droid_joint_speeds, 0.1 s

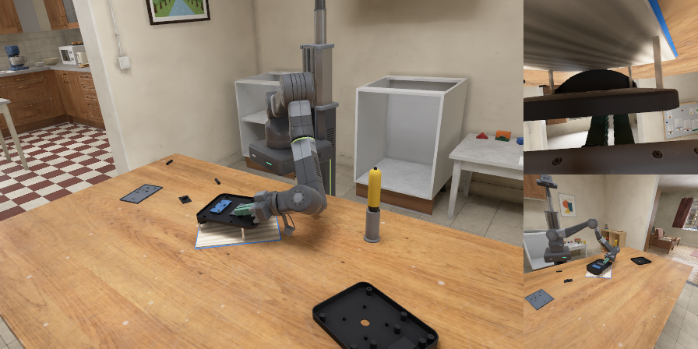R joints -64 78 58 -55 97 -37, 499 401 79, 51 -80 -32, 84 54 0, 6. Torso joints 449. Base. Camera 931 1305 630, -46 -79 -40, -85 53 -8

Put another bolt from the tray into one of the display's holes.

[0.00, -0.04, 0.03, 0.00, 0.01, -0.01, 0.97, 0.001, 0.000, 0.000, 0.00]
